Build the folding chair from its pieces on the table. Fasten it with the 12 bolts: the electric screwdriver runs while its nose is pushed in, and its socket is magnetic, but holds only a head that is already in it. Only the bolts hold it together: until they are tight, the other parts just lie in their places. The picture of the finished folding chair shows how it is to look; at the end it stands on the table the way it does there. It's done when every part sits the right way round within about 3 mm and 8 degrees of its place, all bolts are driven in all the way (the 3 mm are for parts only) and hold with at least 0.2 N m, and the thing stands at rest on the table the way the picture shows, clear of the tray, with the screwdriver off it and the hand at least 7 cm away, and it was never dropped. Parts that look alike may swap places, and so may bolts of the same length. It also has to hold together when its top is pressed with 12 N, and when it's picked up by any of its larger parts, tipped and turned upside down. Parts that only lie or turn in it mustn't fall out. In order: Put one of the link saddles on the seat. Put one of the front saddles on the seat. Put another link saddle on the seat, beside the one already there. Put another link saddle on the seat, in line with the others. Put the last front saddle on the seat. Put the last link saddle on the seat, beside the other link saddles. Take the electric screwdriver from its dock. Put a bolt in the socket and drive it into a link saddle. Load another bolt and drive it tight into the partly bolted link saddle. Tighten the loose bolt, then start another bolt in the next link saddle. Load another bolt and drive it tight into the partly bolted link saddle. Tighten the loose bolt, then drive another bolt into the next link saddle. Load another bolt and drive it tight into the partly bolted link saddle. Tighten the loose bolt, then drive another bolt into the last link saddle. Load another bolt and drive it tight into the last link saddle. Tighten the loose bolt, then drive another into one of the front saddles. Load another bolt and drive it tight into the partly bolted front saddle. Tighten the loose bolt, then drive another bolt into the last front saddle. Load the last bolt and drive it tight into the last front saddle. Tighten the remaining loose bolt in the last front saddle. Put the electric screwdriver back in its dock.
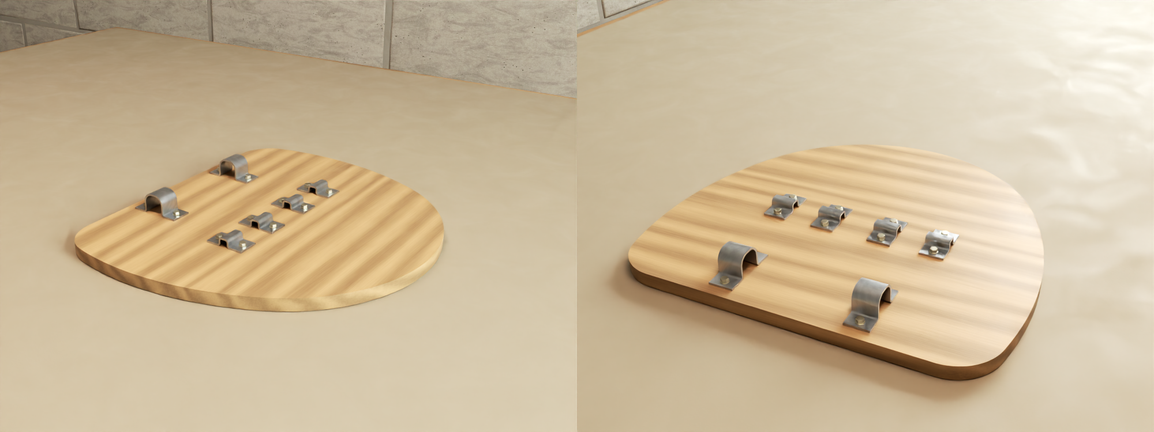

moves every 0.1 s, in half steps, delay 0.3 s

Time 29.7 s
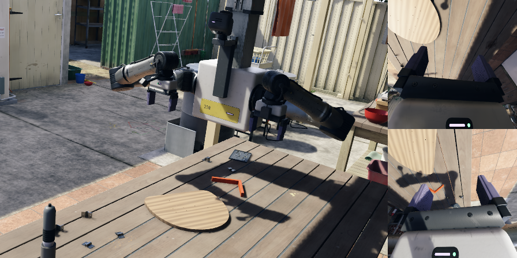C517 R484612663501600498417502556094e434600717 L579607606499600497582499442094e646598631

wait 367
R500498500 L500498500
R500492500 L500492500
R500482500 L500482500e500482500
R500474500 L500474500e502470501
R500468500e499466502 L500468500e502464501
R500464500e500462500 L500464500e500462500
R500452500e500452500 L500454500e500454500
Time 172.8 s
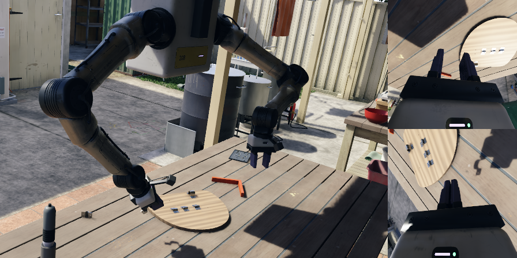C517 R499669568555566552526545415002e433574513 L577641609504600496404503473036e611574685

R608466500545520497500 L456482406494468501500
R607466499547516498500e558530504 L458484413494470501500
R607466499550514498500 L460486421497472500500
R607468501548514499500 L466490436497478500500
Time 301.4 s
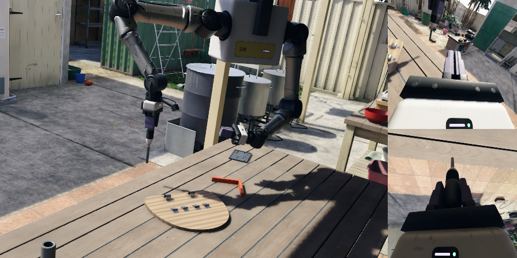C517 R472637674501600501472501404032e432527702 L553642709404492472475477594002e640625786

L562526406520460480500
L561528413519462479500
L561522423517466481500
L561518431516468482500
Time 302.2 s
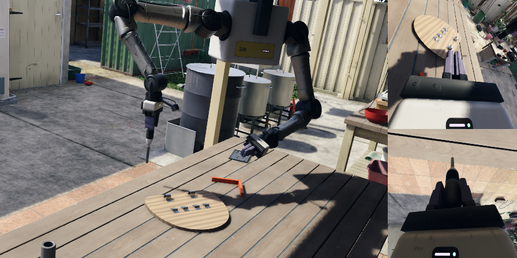C517 R473637674501600501472501404032e432527702 L577650671435527429425467557002e663614758

R581490512 L599524450526458482500
R599490513 L598526457528458486500
R608494510 L593532468532458492500
R608498507 L582536482537458498500
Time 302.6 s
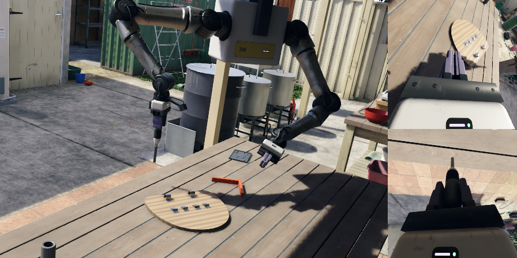C517 R485636676501600501472501404032e433532699 L597656658463547420408471526002e672602742

R606504503 L565538497541460506500
R607504501 L551538509543464516500
R609502503500498500500 L535538520544468521500
R609496505e571576443 L521536529546470525500
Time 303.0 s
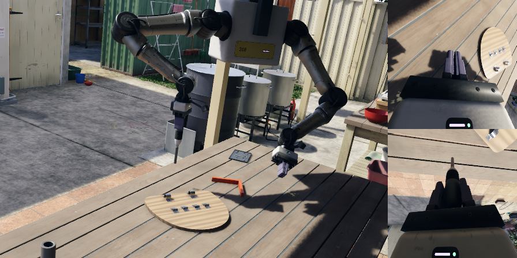C517 R508636678501600501472501404032e440548689 L615663653487568428405471489002e675597736

R606492510 L509534534547472528500
R603486513 L502530537548474529500
R603484521501500498500 L497526540550476530500
R602478525 L490520543550478530500
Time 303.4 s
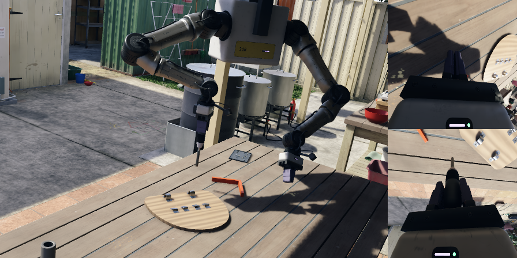C517 R531635679501600501472501404032e455565677 L621672658488586451417464458002e676593733

R600474531 L485514546548480532500
R595474537 L480508545548482532500
R596476536e612542469 L479502547550484533500
R600476531 L473498545549486535500
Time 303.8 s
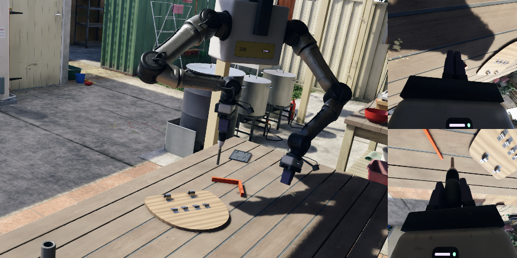C517 R552631684501600501472501404032e474578669 L620677666473594481434467433002e676591730

R603476526500498500500 L471490541549486535500
R605480525 L470484540549488538500
R605486520 L472480534545488537500
R605488520e619498490 L475478526538490532500
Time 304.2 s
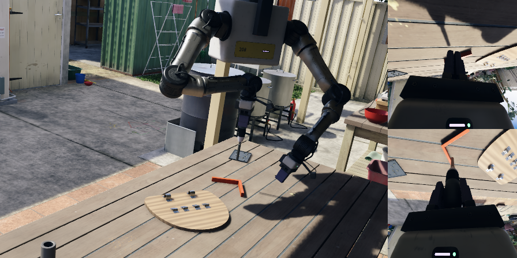C517 R574626691501600501473502404032e499587664 L616678676451587510449481416002e674593731

R599488518e611480487 L480480520529494525500
R589488512 L487486510519496517500
R566490513 L494494505511498509500
R543492510 L496498505
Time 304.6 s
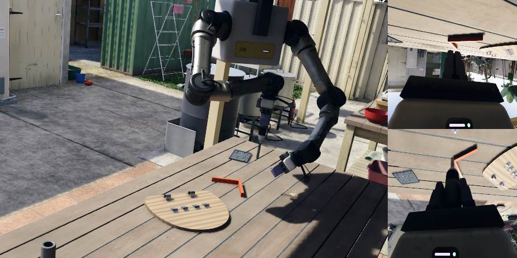C517 R596624695501600501473501404032e524587661 L610674682431567528458495409002e670597733

R522494504
R508498499
R503498500
hold
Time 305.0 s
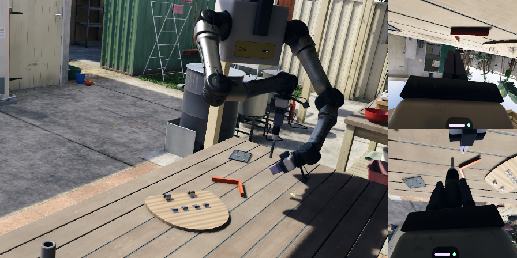C517 R606622697501600501473501404032e535587663 L609673683429563531459498409002e669598733

hold
hold
hold
hold
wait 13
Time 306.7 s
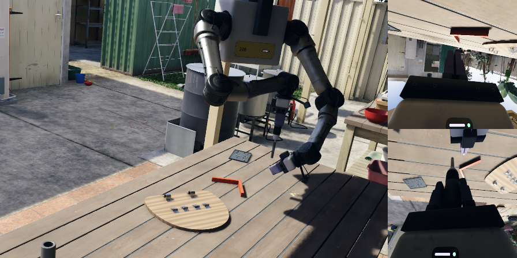C517 R607622697501600501473502404032e535587663 L609673683429563531459498409002e669598733

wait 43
R498498499
R498498493
R497500485
R492500474500502500500
R490502464500504500500
R489506461500504500500
R490510464500504500500
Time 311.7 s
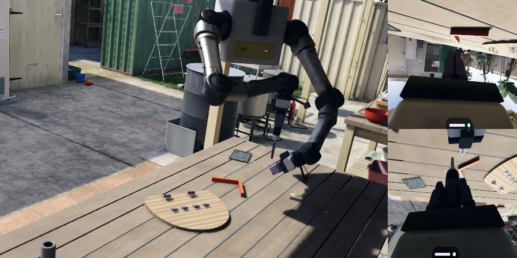C517 R606623694501600501472502404032e533586662 L610673683429563531459498409002e669598733

R494510475
R497510485
R500508493
R500506497
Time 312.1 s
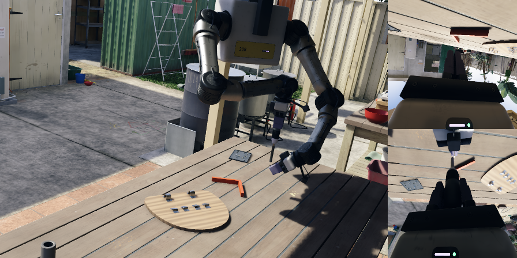C517 R604625687501600501470502405032e528585661 L609673683429563531459498409002e669598733

hold
hold
hold
hold
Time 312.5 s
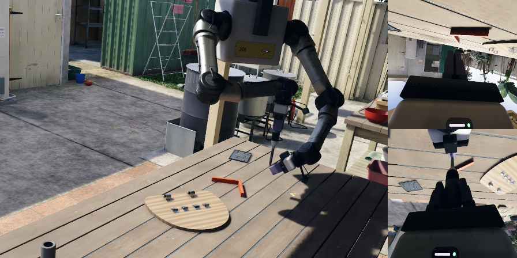C517 R603626686501600501470502405032e528586661 L609673683429563531459498409002e669598733

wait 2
R502500501
R502502501
R502502501
hold
R500500500
hold
R501500498
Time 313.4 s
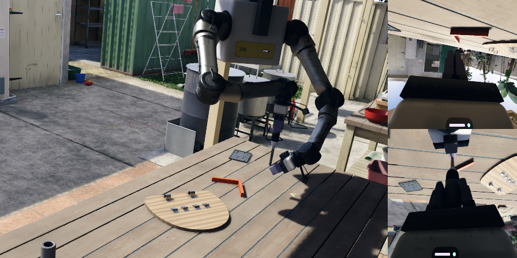C517 R604627686501600501470502405032e528586661 L609673683429563531459498409002e669598733

R503500500
R502500501
R499500502500496500500
R500500500500474500500
R501500498500462500500
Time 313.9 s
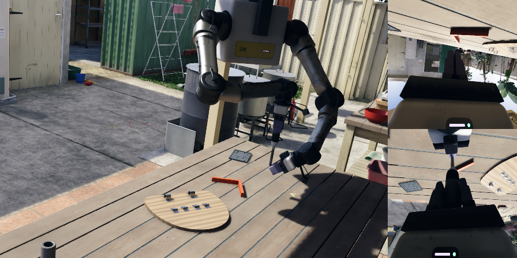C517 R604627686501600501470502405032e528586661 L609673683429563531459498409002e669598733

R501498498500496500500
R500498500500538500500
R500500500500558500500e496518512
R500500500500550500500
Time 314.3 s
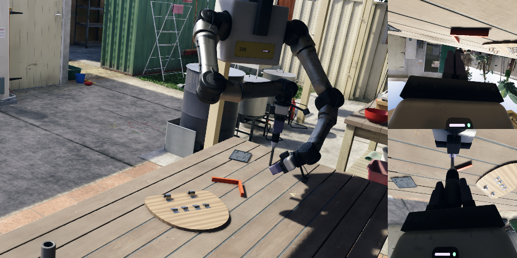C517 R604627685501600501486502401032e528585660 L610673683429563531459498409002e669598733

R501498498500506500500
R500498500500468500500
R500498500500470500500
hold
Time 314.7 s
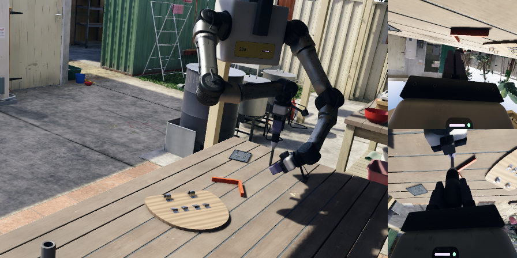C517 R604627686501600501454501411032e528587662 L609673683429563531459498409002e669598733

R500500500500498500500
hold
hold
R500498500500498500500
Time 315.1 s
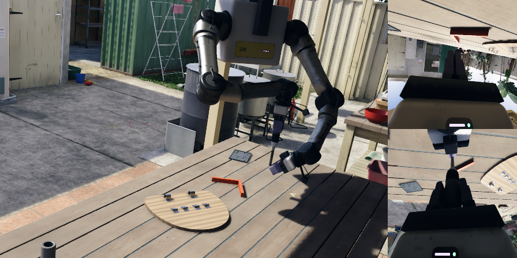C517 R604627686501600501469501405032e528586661 L609673683429563531459498409002e669598733

R500498500500482500500
R500498500500464500500
R500498500500454500500
R500498500500458500500 L501500498500500500490
R500498500500488500500
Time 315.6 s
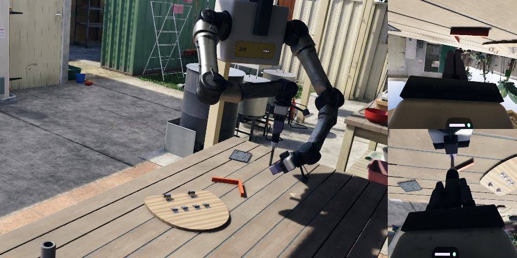C517 R604628686501600501478501402032e528585660 L609673683429563531459498409002e669598733

R501496498500524500500
R500496500500544500500 L500500500500500500504
R500498500500548500500
R500498500500548500500
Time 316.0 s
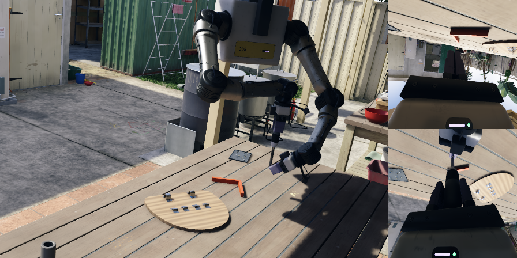C517 R604628685501600501495501400032e529584660 L610673683429563531459498409002e669598733

R500498500500546500500e498512509 L500500500500500500490
R500500500500546500500 L500500500
R500500500500542500500
R500500500500512500500
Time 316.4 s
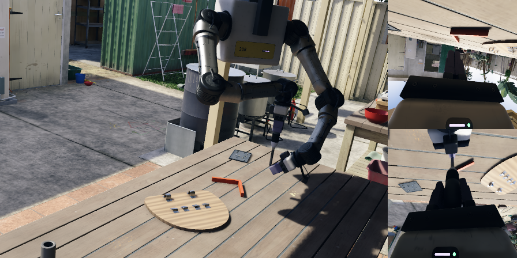C517 R604628686501600501461501408032e528587662 L610673683429563531459498409001e669598733

R500498500500476500500
R501498498501456498500
R501498498501454498500
R500498500500470500500
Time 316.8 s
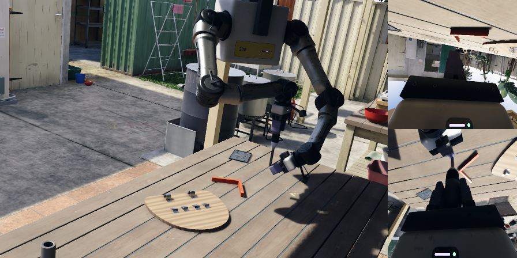C517 R604628687501600500446501416031e528588663 L609673683429563531459498409000e669598733

hold
L500500500500500500504
hold
hold
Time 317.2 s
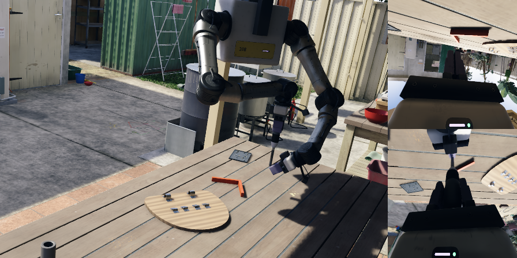C517 R604628686501600501469501405031e528586661 L610673683429563531459498409002e669598733

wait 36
L500502500500500500515
L500502500500500500510
hold
hold
hold
hold
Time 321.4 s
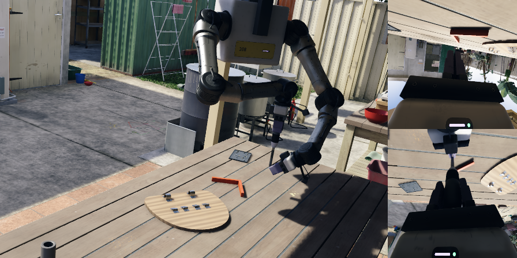C517 R604628686501600501469501405031e528586661 L610673683429563531459498409008e669598733

hold
hold
R501496498 L504500498
R501490498 L511500496
R496486495 L520502493501500498505
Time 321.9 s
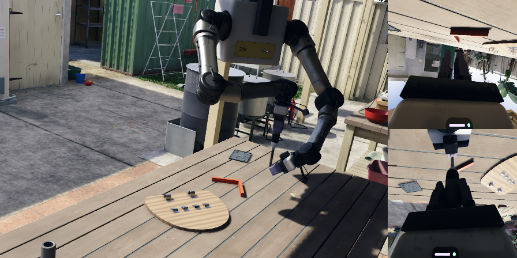C517 R604628686501600501469501405031e528586661 L610674683429563531459498409012e669598733

R487484487500498500500 L532504492501498498500
R472488474500496500500 L532506502505496494510
R456496462500496500500 L524510518511492486500e522490504
R442508448500496500500 L507514543517486478500
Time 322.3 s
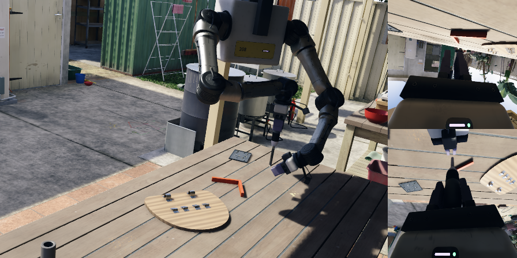C517 R603625685501600501470501405031e527585660 L614674682429563531459499409012e669598732

R432516438500494500500 L489514570524480468500
R425522433502492501500 L475516592528476463500
R423524433502494501500e415472496 L469518600528474461500e527490518
R424522432500494500500 L468520601527472458500
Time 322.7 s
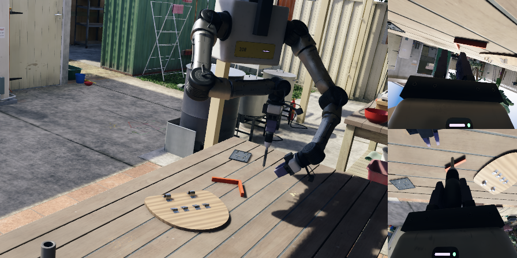C517 R591627674501600501473501404031e513582658 L616676691437570532470516406022e676596736

R424522432499492502500 L465518599527470458500
R425524433499492502500 L463518600524470458500
R424524434500494500500 L464516603521468456500
R425522433500494500500 L467516603520466455500
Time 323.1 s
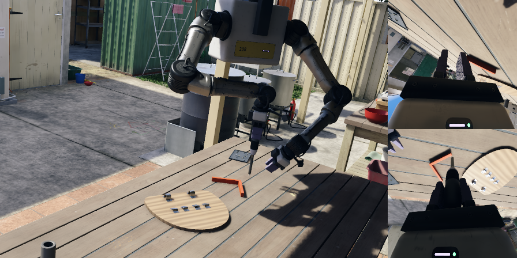C517 R575632660501600502479502402031e496576658 L610680713453581536497539408022e680595739

R425522430500494500500 L468514604517466455500
R425524430499494502500 L469512603514466455500e475530516
R423526433499494502500 L468512601512464454500
R427524437500494500500 L465508602510464454500
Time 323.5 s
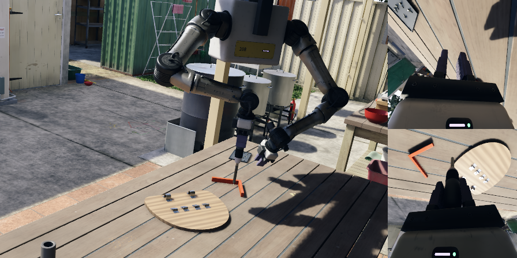C517 R559638645501600502484502401031e483572661 L603683736472588538533546418022e677599742

R434520445500494500500 L464504603505464454500
R450514457 L465506602502464454500
R467508470497496500500e489488501 L466512600502464454500
R481504483 L469516593500468457500
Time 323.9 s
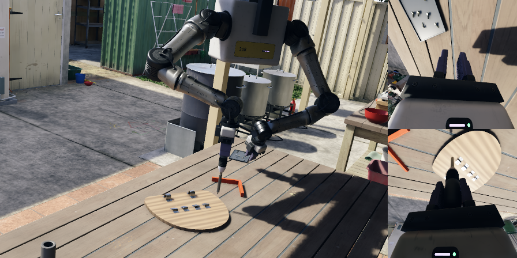C517 R543643632501600502488502401031e475569663 L595684758492592539566534434022e669608749

L474518581498472463500e447536543
L481516561497478470500
R503498500 L487512540497484480500
L493508522499492489500
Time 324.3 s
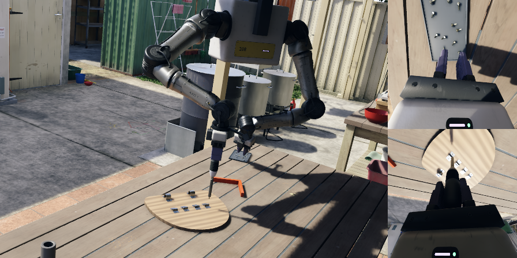C517 R538645628500600501490501401031e473568664 L588686778511591539587510452022e657617759

hold
hold
hold
hold
